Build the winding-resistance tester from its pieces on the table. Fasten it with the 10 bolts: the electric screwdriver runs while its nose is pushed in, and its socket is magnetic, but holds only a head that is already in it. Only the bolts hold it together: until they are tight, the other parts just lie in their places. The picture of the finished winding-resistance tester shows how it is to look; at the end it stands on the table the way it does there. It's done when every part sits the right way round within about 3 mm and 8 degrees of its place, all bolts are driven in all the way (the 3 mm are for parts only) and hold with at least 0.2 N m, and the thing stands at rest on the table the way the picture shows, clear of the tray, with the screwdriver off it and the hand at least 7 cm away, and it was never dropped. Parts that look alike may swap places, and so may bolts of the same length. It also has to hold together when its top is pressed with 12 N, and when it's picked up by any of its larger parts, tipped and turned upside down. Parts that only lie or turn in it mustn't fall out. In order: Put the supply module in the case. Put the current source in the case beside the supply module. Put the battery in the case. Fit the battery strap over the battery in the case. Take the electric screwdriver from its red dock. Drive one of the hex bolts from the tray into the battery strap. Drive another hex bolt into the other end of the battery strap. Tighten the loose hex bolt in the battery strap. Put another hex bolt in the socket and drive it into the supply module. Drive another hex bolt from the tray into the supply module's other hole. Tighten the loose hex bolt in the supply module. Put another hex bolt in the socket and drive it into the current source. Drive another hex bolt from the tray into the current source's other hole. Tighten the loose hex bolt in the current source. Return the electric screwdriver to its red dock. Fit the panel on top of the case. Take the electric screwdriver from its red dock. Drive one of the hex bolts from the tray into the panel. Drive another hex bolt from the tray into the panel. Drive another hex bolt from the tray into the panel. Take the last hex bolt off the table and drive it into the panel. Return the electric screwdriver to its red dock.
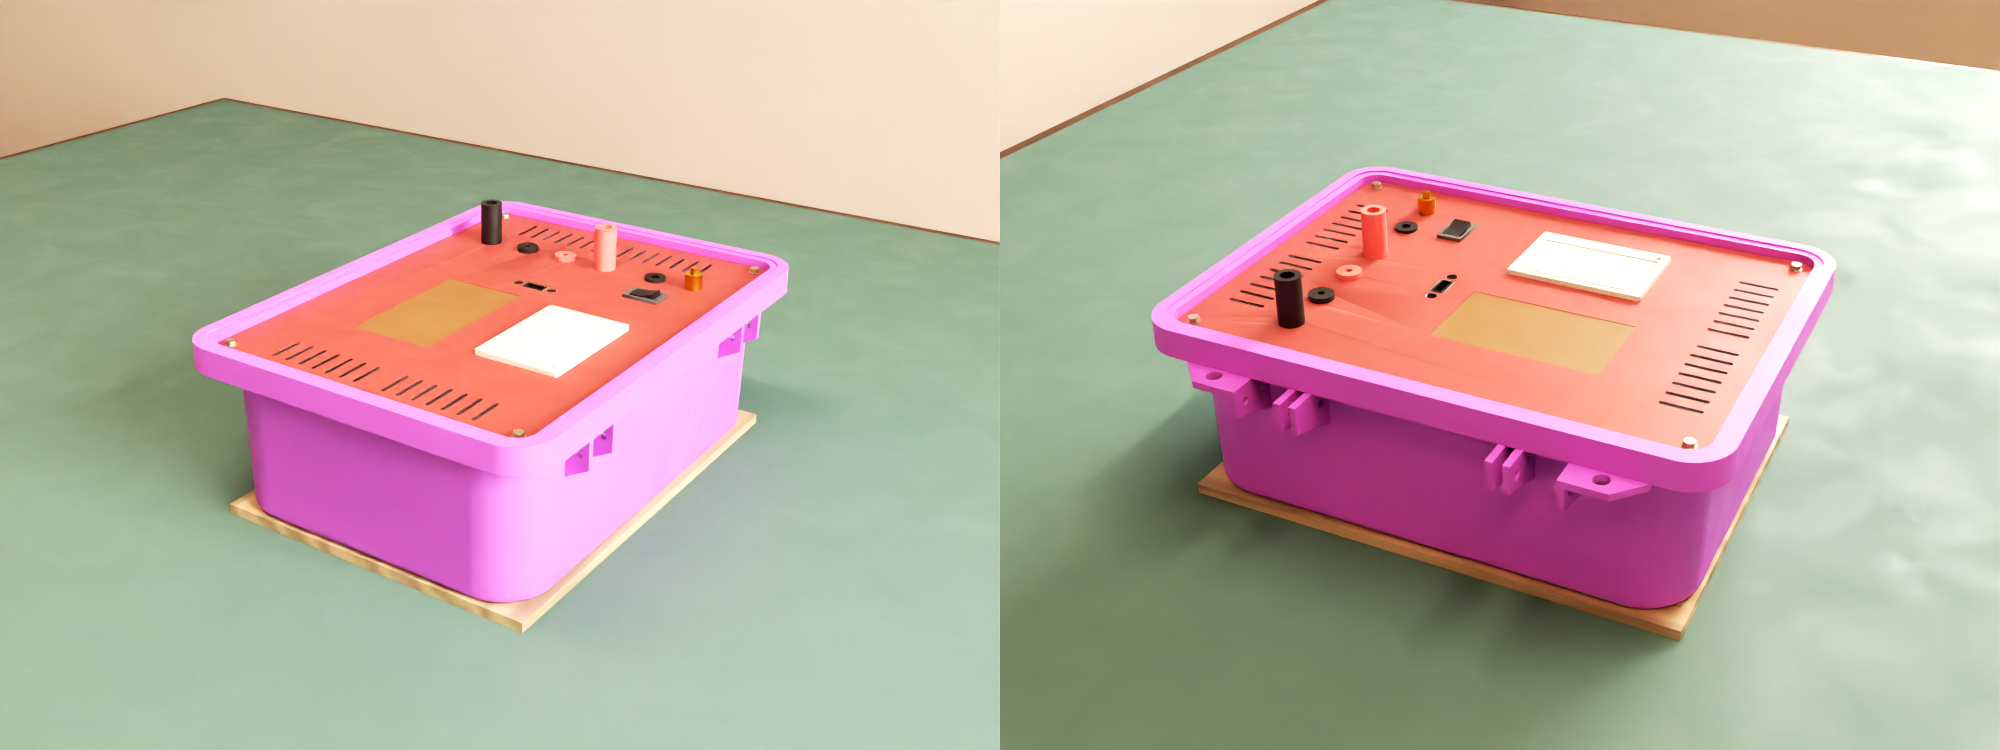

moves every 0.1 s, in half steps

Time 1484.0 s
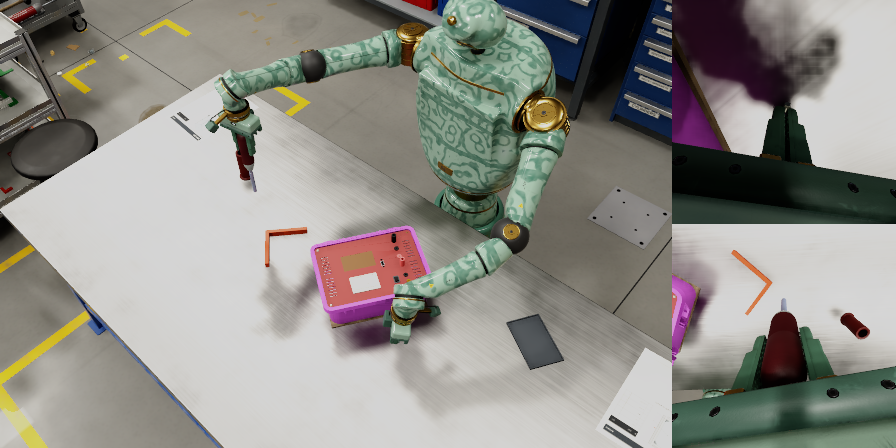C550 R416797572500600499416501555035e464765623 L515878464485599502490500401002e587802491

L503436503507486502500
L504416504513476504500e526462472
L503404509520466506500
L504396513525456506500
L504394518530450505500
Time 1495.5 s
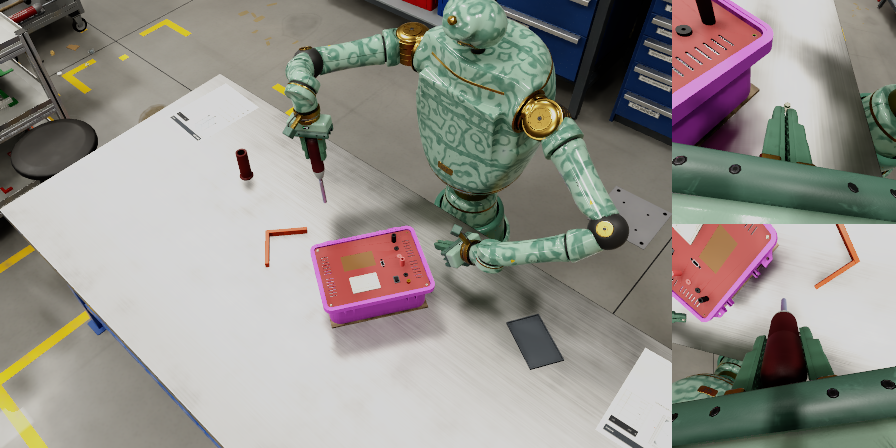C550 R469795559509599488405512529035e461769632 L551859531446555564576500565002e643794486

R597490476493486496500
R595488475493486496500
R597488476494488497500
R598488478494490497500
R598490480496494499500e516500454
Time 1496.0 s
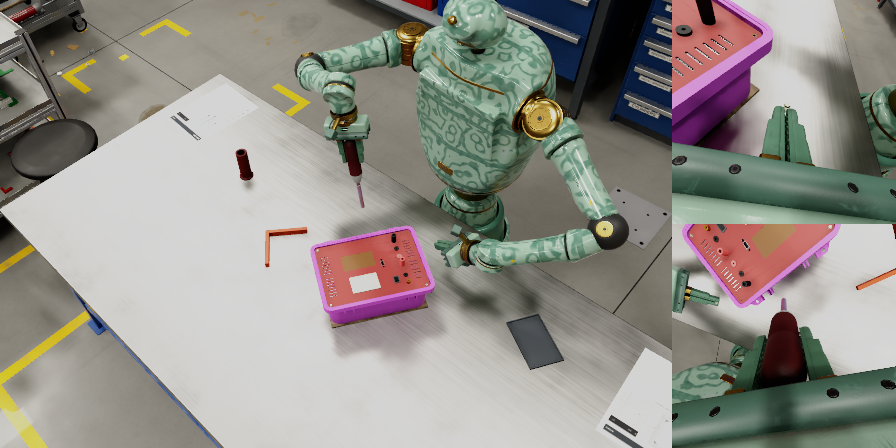C550 R495793553513598484403516517035e463769623 L551859531446555564576500565002e643794486

R594494482
R592496480499498499500
R594498479
R592502477
R591506476
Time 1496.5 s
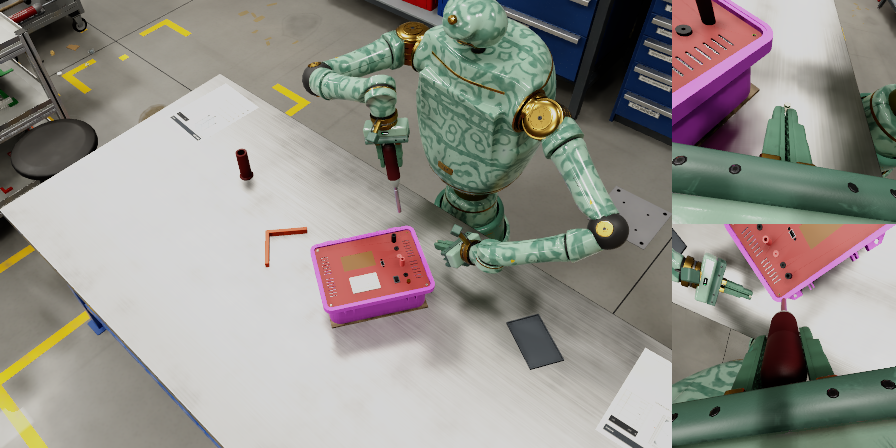C550 R517793548514598483402516515035e470766608 L551859531446555564576500565002e643794486

R588514476
R580524479
R567536480
R554548481
R538552485e524548474
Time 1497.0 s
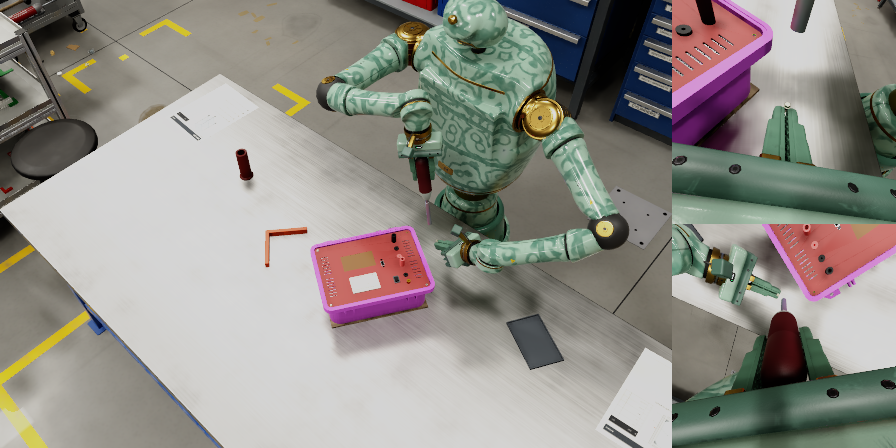C550 R540802541514598483403516515035e480770595 L551859531446555564576500565002e643794486

R523550489
R510538493
R504522496
R501512499
hold
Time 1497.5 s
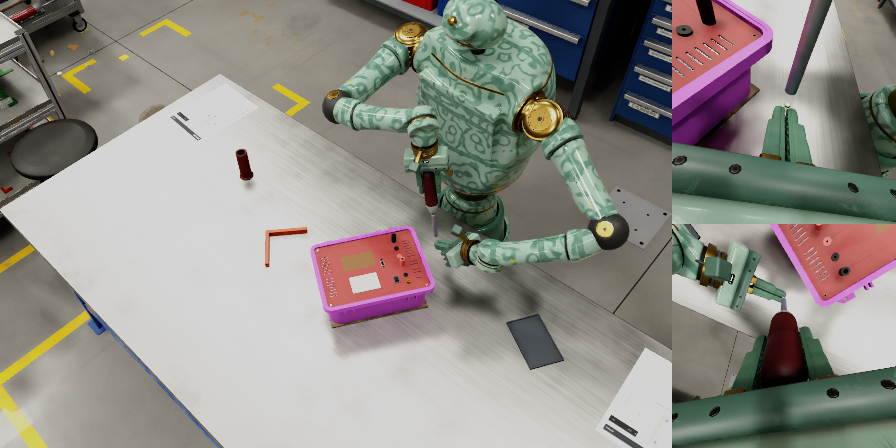C550 R543812539514598483403517515035e483779592 L551859531446555564576500565002e643794486

L500500500
hold
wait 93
R503498500
R506498494
R509500492
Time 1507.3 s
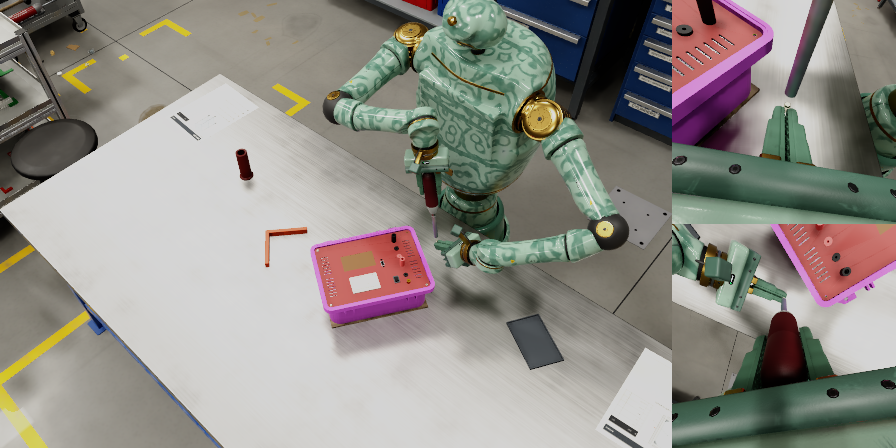C550 R543812539514598483403517515035e483779592 L551859531446555564576500565002e643794486

R510500493
R509502494499500499500
R504502499
R500504503
R497506506
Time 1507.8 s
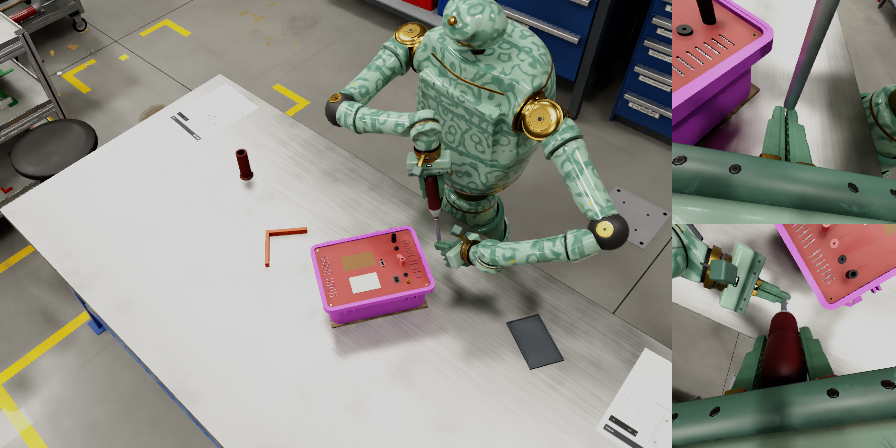C550 R545813537515597483403517515035e484780591 L551859531446555564576500565002e643794486

R498506507
R500502506
R499500504
R499502504
R500502503 L501498501
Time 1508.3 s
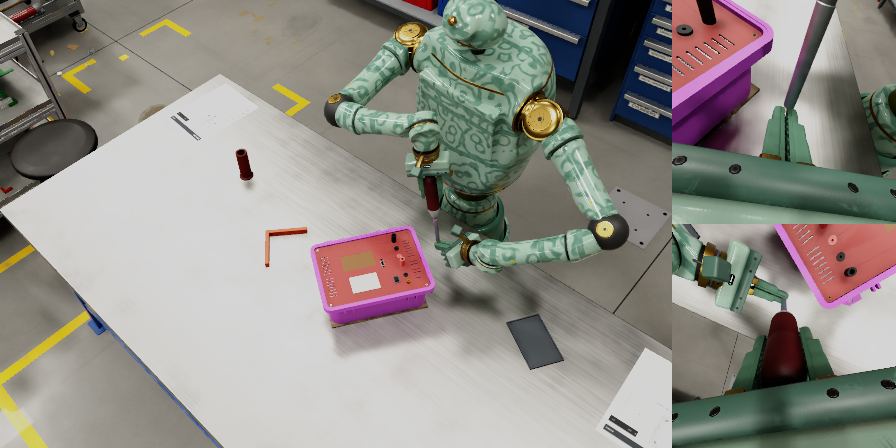C550 R544815538515597483403517515035e484782592 L551859531446555564576500565002e643794486

R500500503
hold
R500500503
R500502503
R501496501
hold
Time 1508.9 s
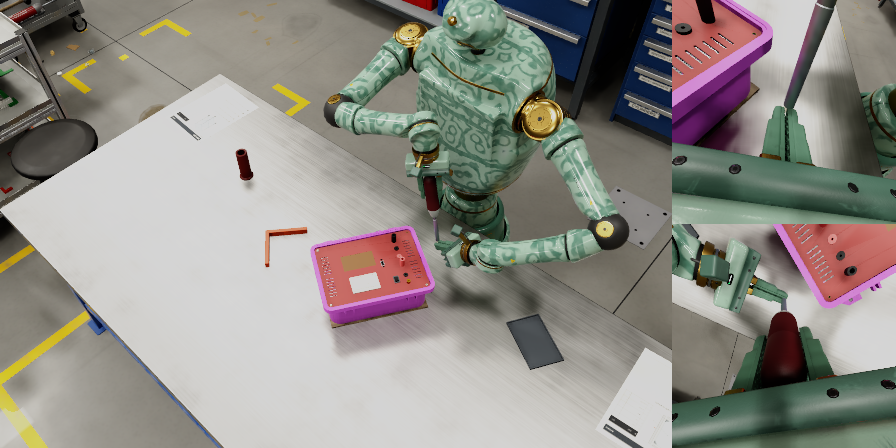C550 R544815539515597483403517515035e484782592 L551859531446555563576500565002e643794486

hold
hold
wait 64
R497500500
R496500499
R497500497
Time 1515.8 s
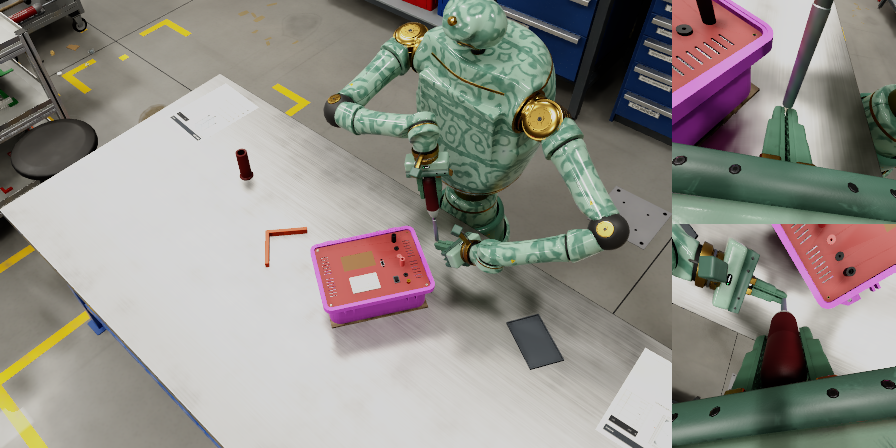C550 R544816538515597483403517515035e484782592 L551859531446555564576500565002e643794486

R503500497
R504500501 L501498501
R504500504
R501500504
R499500504
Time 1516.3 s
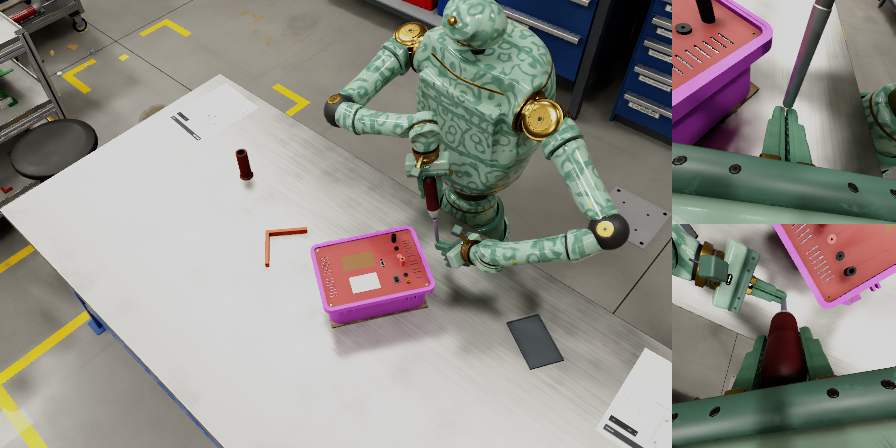C550 R544816539515597483403517515035e484782592 L551860531446555563576500565002e643794486

R496500501
R496500499
R500500497
R504500499
R504500501496482504500
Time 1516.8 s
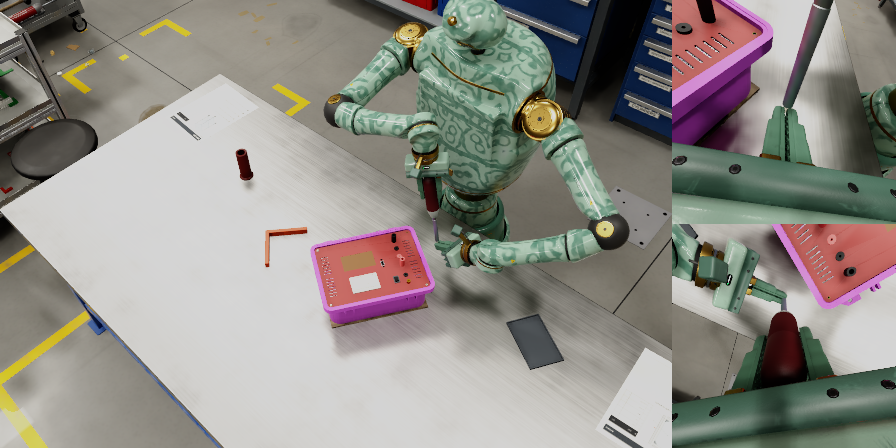C550 R544816538515597483402517513035e484782592 L551860531446555563576500565002e643794486

R500500503491452508500
R499500501489432511500
R500502500489426511500e513534499
R500500500488424514500
R500500500487422513500
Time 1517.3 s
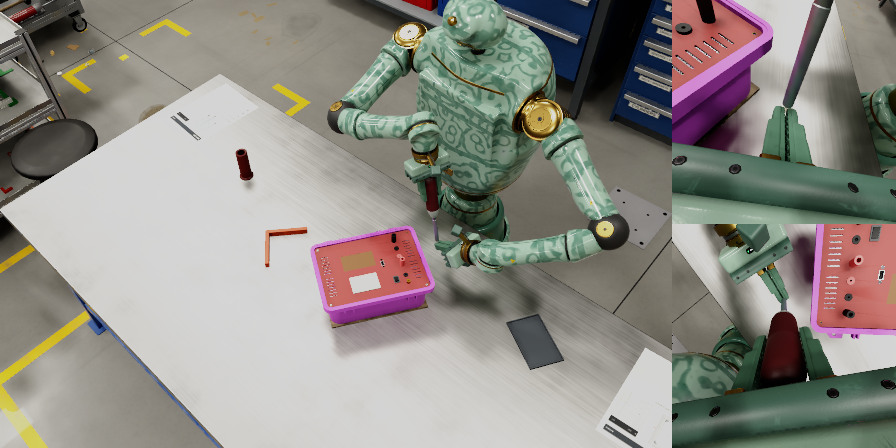C550 R544816538515597483414505450035e486788592 L551860531446555563576500565002e643794486

R500500500489424511500
R500500500489428511500
R501500499491448508500e514526497
R501498499496476504500
hold
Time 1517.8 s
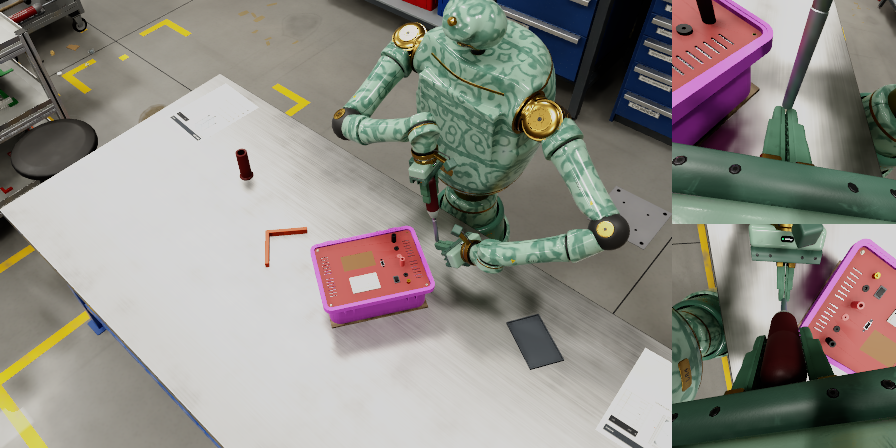C550 R544816538515598484445495417035e489794592 L551859531446555563576500565001e643794486

hold
hold
hold
hold
hold
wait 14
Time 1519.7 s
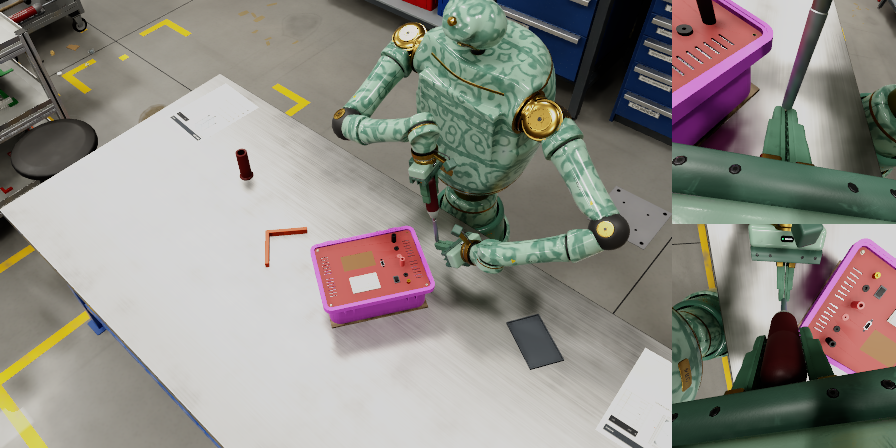C550 R544816538516598484445496417035e489794592 L551859531446555564576500565001e643794486

hold
hold
hold
hold
hold
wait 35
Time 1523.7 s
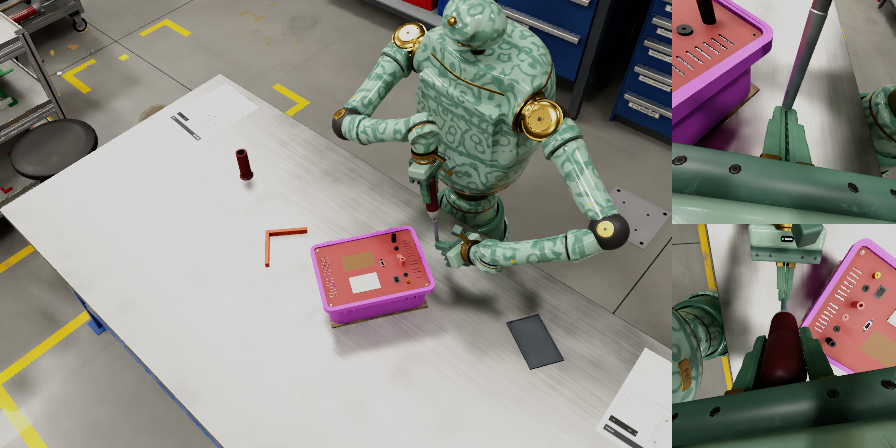C550 R544816538516598484445496417035e489794592 L551859531446555564576500565001e643794486

hold
hold
hold
hold
hold
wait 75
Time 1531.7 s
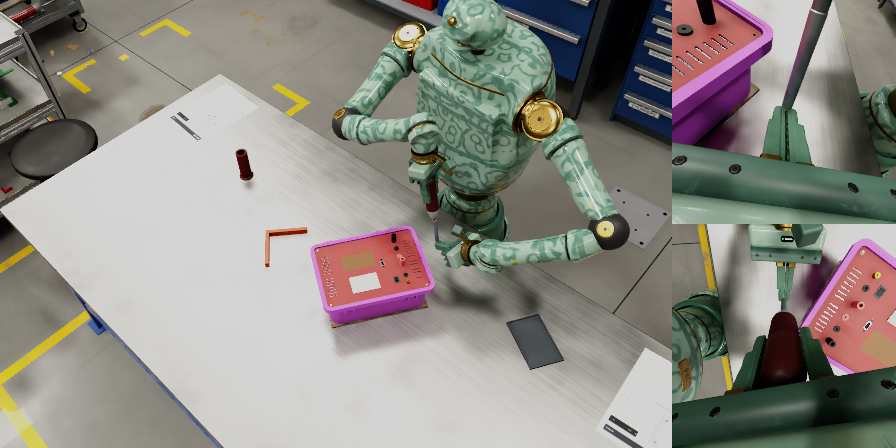C550 R544816538516598484445496417035e489794592 L551859531446555564576500565001e643794486

hold
L501498501500500500514
L501500501500500500508
hold
R500496503 L499504499497502500500
R500494503 L497508494494502500500
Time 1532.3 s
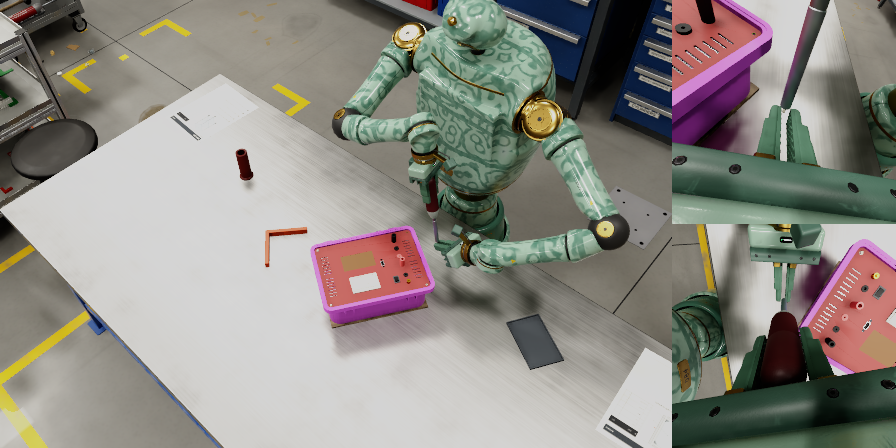C550 R544816538515597484444495417035e489794592 L551860531446555563576500564008e643794486

R497486503 L497510483486506500500
R496474504 L498508469475514500500
R486458505501500501500 L499500459463522499500
R472446505504500504500 L502490451453528498500
R458446502508498509500 L508476448448534495500
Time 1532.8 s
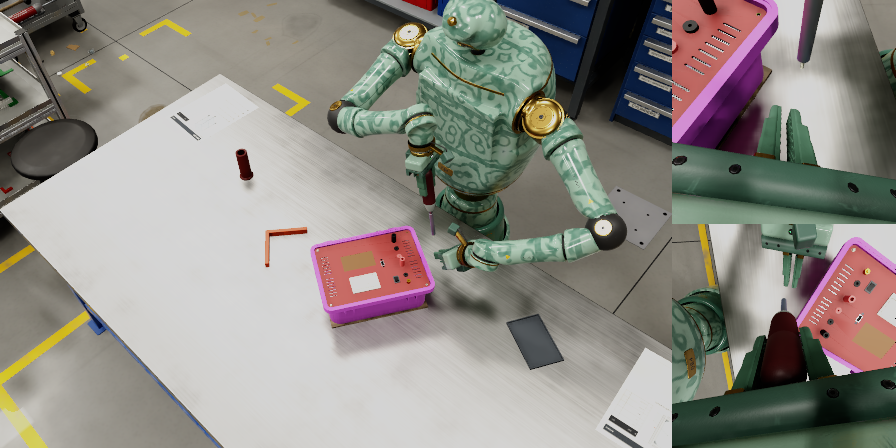C550 R542810539515598485445495417035e485785592 L551861524454569556584513553008e640791484

R446456499513498513500 L518464449445538492500
R448474498515498516500 L528454454446540491500
R456494498515500516500 L535448461449544488500
R469508499511500511500 L540448467452546485500
R484514501506500506500 L546450470455548482500
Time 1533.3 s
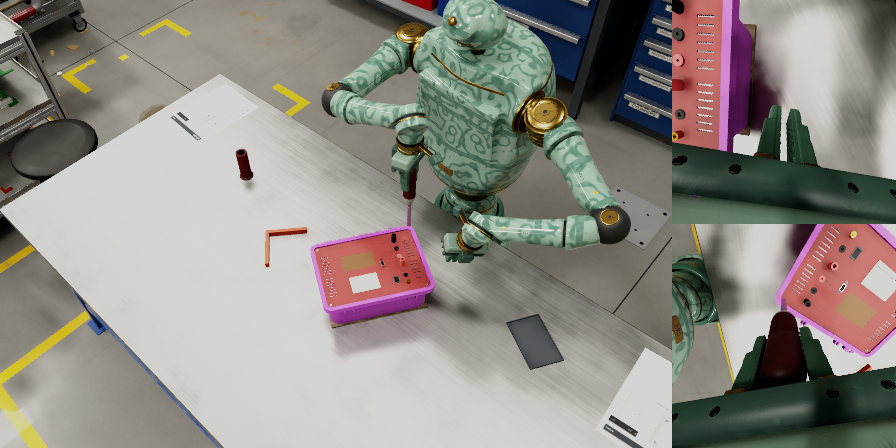C550 R528804538502600499446500416035e483772591 L558849510479594526598521503008e638781481

R494510503 L547454477461546480500
L546460484466540480500
R501498501 L538470491475530483500
L530482496483522486500
L517490500492514491500
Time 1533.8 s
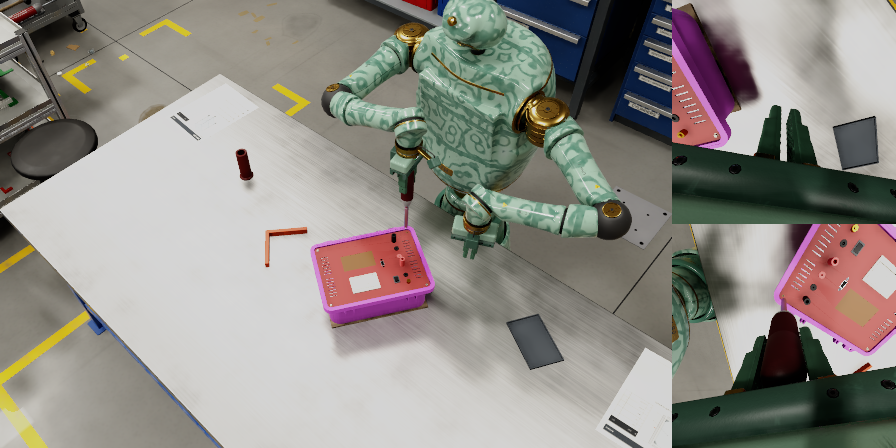C550 R527805538501600499446500416035e483773592 L568839505498600501595502468008e637776480

R500498500
hold
hold
hold
L501500501
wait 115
R503498500
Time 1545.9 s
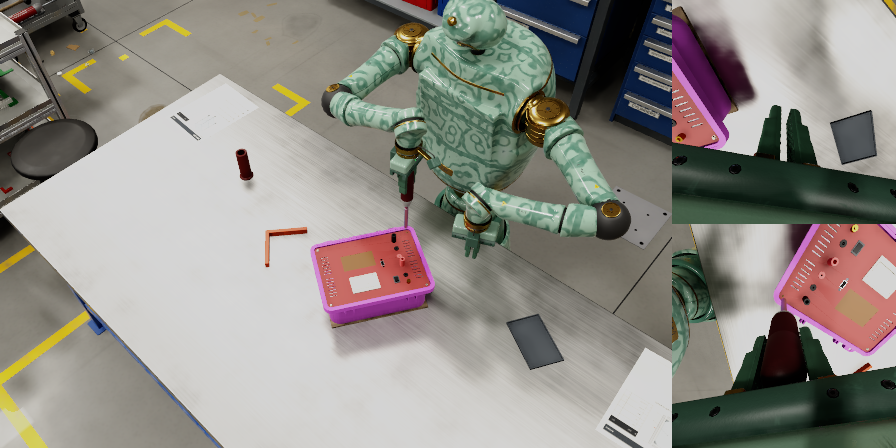C550 R527806538501600499446500416035e483773592 L569839505500600501594500466008e636776480

R504502499
R507504499
R509504497
R507504499
R501506501
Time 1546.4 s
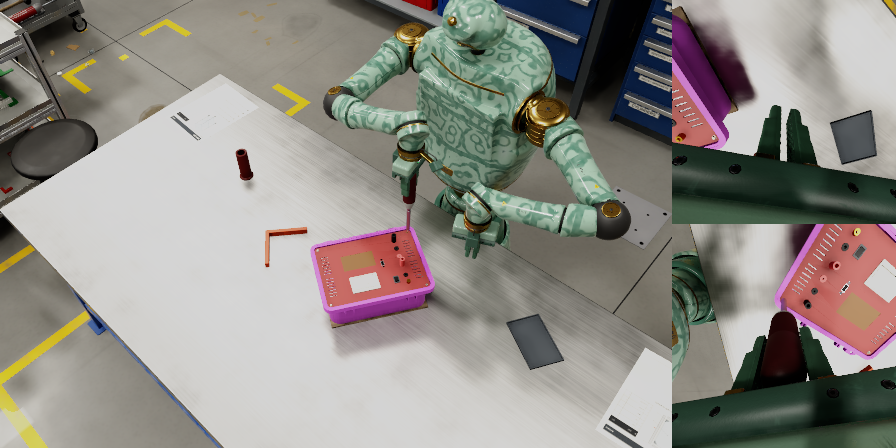C550 R529807538501600499446500416035e484774591 L569839505500600501594500466008e636776480

R499504504
R499502504
R500502503
R500502500
R500500500
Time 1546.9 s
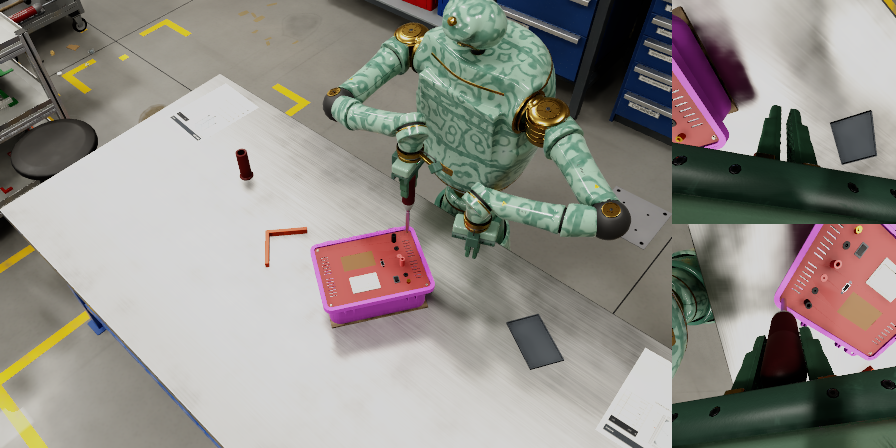C550 R528809538501600499446500416035e483776591 L569839505500600501594500466008e636776480

R500500500
R500500503
R500500503
R501500501
R500500500
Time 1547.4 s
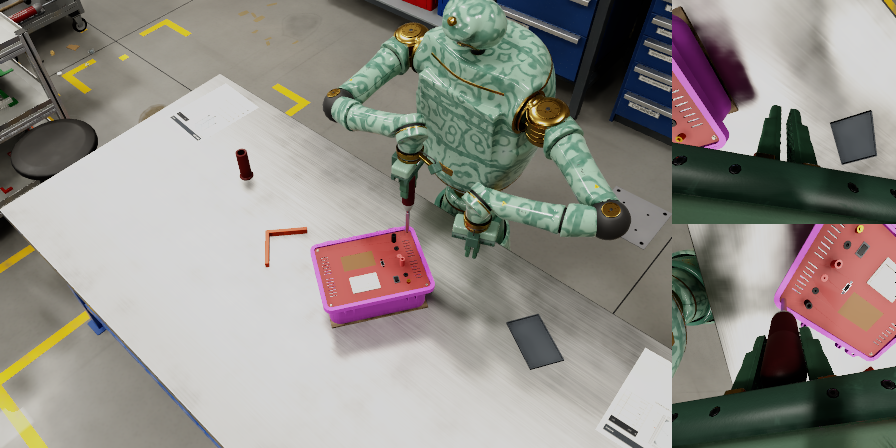C550 R528810538501600499446500416035e483776591 L569839505500600501594500466008e636776480

hold
R501498501
R501498501
R501500501
R500500500
R500500500
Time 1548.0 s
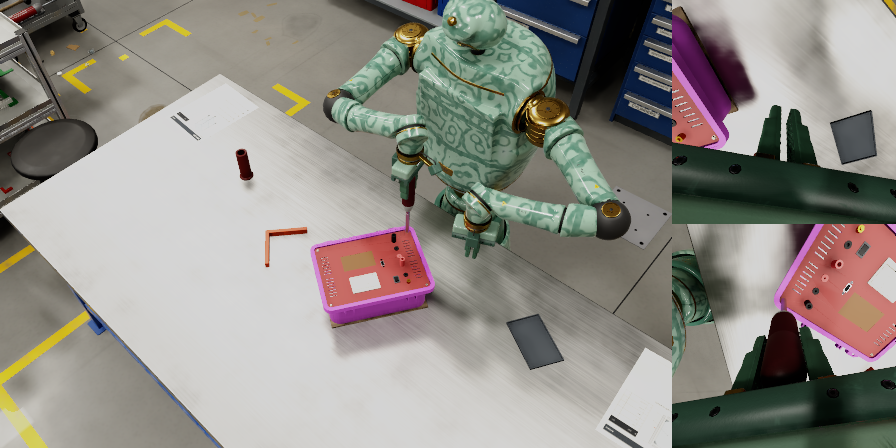C550 R528810538501600499446500416035e483777591 L569839505500600501594500466008e636776480

R499500501
R500502503
hold
R500498500
R500496500
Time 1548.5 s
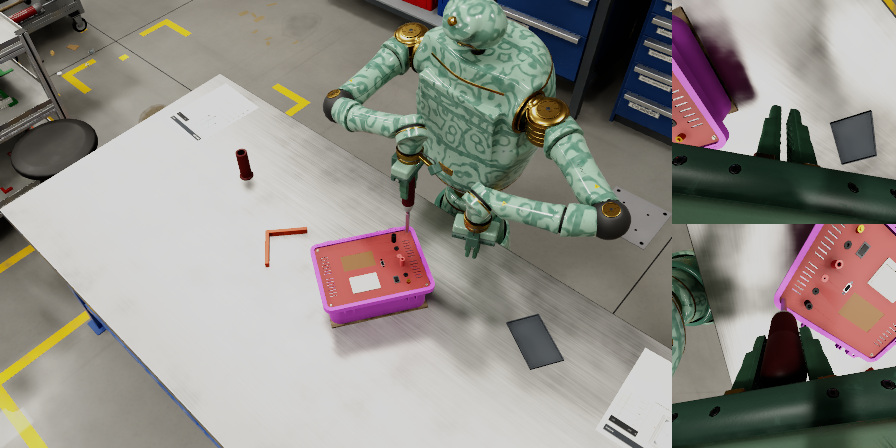C550 R528811538501600499446500416035e483777591 L569839505500600501594500466008e636776480

hold
hold
hold
hold
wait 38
R500498500
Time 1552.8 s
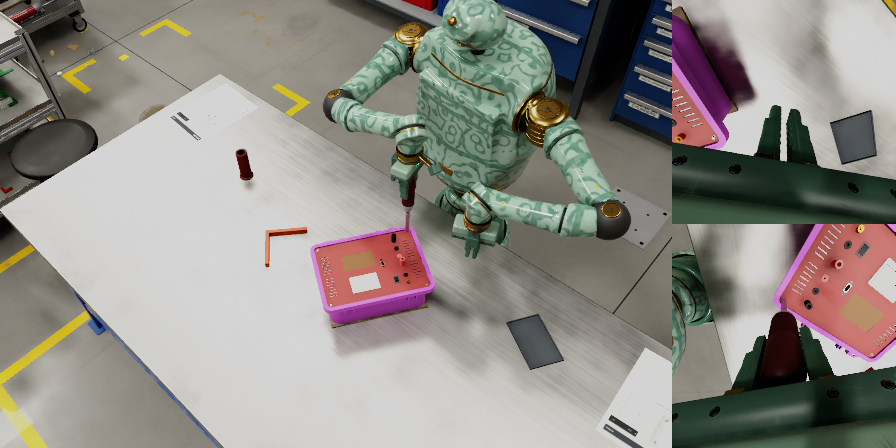C550 R528811538501600499446500416035e483777591 L569839505500600501594500466008e636776480

R499500499
R501500499
R504500499
R506500500
R504500501
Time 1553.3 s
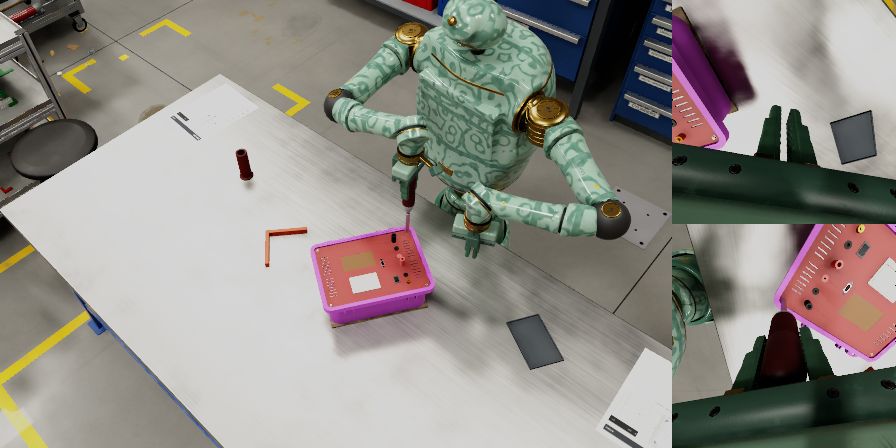C550 R529811538501600500446500416035e484777591 L569839505500600501594500466008e636776480

R501500504
R500500506
R499500504
R496500501
R496500499
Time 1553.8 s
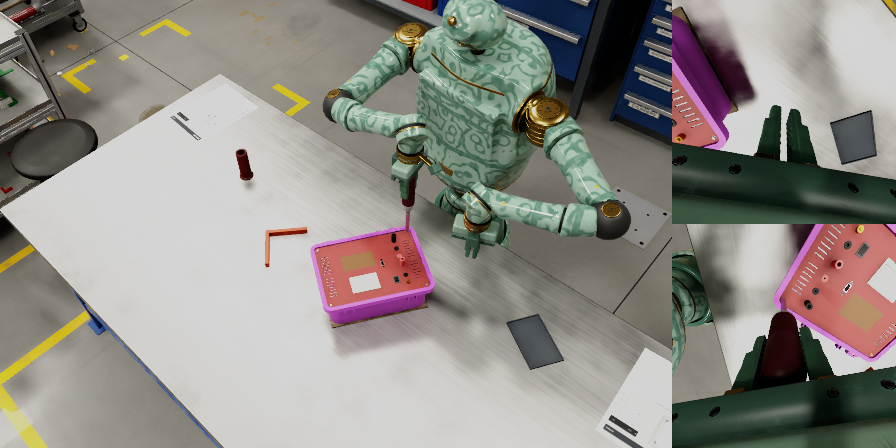C550 R528811538501600499446500416035e483777592 L569839505500600501594500466008e636776480

R500500497
R503500497
R504500499
R504500501
R504502504
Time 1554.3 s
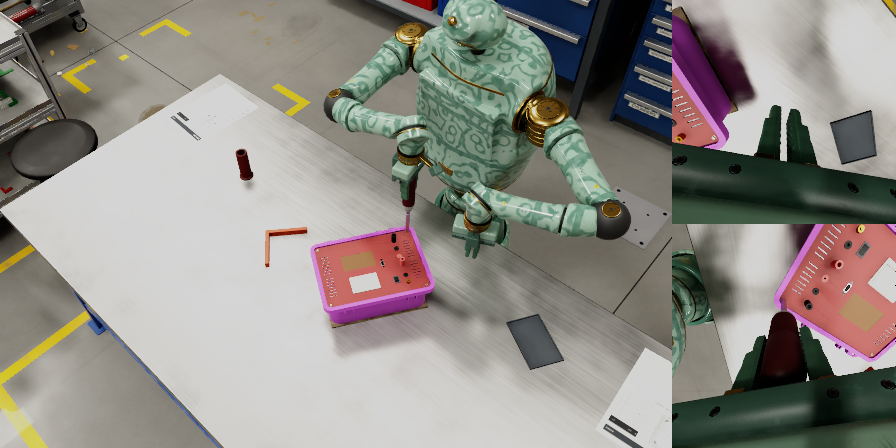C550 R529811538501600500446500416035e484777591 L569839505500600501594500466008e636776480

R501502504
R499500501
hold
R500504500
R500506500
